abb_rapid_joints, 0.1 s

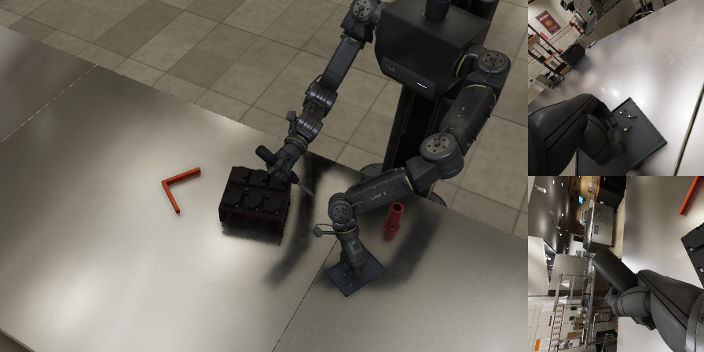R joints 39 1 -28 88 -5 -40 150, 701 8 300, 66 70 28, 71 -45 -54, 0, tips 30 55 85, 17 30 59, 4 29 59, -7 25 56, -18 25 53. L joints 79 16 -114 52 63 -79 129, 642 228 14, 9 -2 -100, -18 -98 1, 1, tips 14 -30 90, 15 -50 92, 6 -37 62, -8 -34 55, -18 -33 50. Torso joints 688. Base. Camera 1339 598 1326, -45 -46 -76, -71 71 0
T_ROB_R: MoveAbsJ [39.3,1.0,-28.3,87.7,-5.1,-40.0,149.7], vmax, fine, tool0;
T_ROB_R: g_MoveTo 0.0;
T_ROB_R: Set_thumb [30.1,54.9,85.5];
T_ROB_R: Set_index [16.7,29.9,59.2];
T_ROB_R: Set_middle [4.2,28.6,59.1];
T_ROB_R: Set_ring [-7.4,25.1,55.7];
T_ROB_R: Set_little [-18.1,24.7,53.2];
T_ROB_L: MoveAbsJ [79.4,15.9,-113.6,52.0,62.6,-78.9,129.5], vmax, fine, tool0;
T_ROB_L: g_MoveTo 1.2;
T_ROB_L: Set_thumb [14.2,-29.6,90.3];
T_ROB_L: Set_index [15.2,-49.9,91.7];
T_ROB_L: Set_middle [5.6,-36.9,62.2];
T_ROB_L: Set_ring [-8.3,-33.5,55.2];
T_ROB_L: Set_little [-18.0,-32.7,50.0];
Set_torso [688.2];
Set_base [0.0,0.0,0.0];

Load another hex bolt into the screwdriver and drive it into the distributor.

T_ROB_R: MoveAbsJ [38.0,-2.4,-30.6,80.3,-9.8,-34.8,158.8], vmax, fine, tool0;
T_ROB_R: Set_thumb [28.9,58.1,83.0];
T_ROB_R: Set_index [18.4,36.9,46.2];
T_ROB_R: Set_middle [4.4,37.6,48.3];
T_ROB_R: Set_ring [-8.8,36.7,43.3];
T_ROB_R: Set_little [-18.9,34.0,37.5];
T_ROB_L: MoveAbsJ [79.5,16.0,-113.6,52.2,62.6,-79.0,129.6], vmax, fine, tool0;
T_ROB_L: g_MoveTo 1.3;
T_ROB_L: Set_thumb [14.1,-29.8,90.3];
T_ROB_L: Set_index [14.8,-49.9,91.6];
T_ROB_L: Set_middle [5.5,-37.1,61.8];
T_ROB_L: Set_ring [-8.3,-33.8,54.9];
T_ROB_L: Set_little [-17.9,-32.7,49.9];
Set_base [0.0,0.1,0.0];
